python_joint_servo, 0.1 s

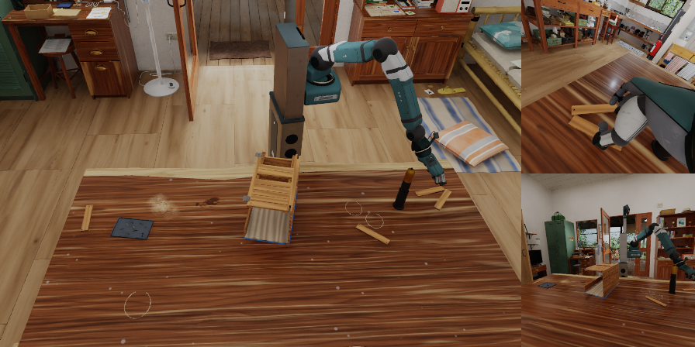R joints 60 57 90 -8 33, 422 -567 80, 37 3 -93, 7 -100 0, 25, tips 16 19 106, 17 74 107, 7 44 74. Torso joints 666. Base. Camera -566 -1626 1282, 15 71 -69, 98 -20 1
arm.servo_j([1.048, 0.992, 1.564, -0.144, 0.582])
arm.gripper.move(0.025)
arm.move_thumb(0.016, 0.019, 0.106)
arm.move_index(0.017, 0.074, 0.107)
arm.move_middle(0.007, 0.044, 0.074)
torso.move(0.666)
base.move(0.000, 0.000, 0.000)

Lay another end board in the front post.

arm.servo_j([1.048, 1.090, 1.524, -0.207, 0.574])
arm.move_thumb(0.016, 0.020, 0.107)
